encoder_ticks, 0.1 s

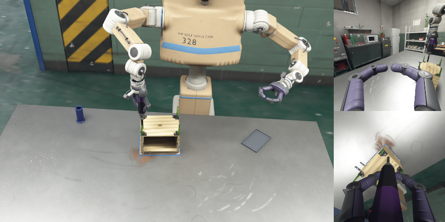R joints 115 28 -123 83 -72 30 -87, 433 -278 286, -9 7 -99, -65 -76 1, 27, tips 0 -26 146, 0 18 146. L joints -19 57 8 119 -17 19 144, 422 280 360, 71 -71 0, -71 -71 1, 5, tips 0 11 130, 0 -11 131. Torso joints 581. Base. Camera 1726 -138 1416, -75 -1 -66, -4 100 3
3353,2367,653,2991,1229,2389,1061,27,0,-26,146,0,18,146,1834,2699,2138,3404,1853,2261,3691,5,0,11,130,0,-11,131,581,0,0,2048

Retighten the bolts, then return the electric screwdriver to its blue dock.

3349,2366,653,2990,1232,2387,1062,12,0,1,135,0,-20,124,1834,2699,2138,3404,1853,2261,3691,5,0,11,130,0,-11,131,581,0,0,2048
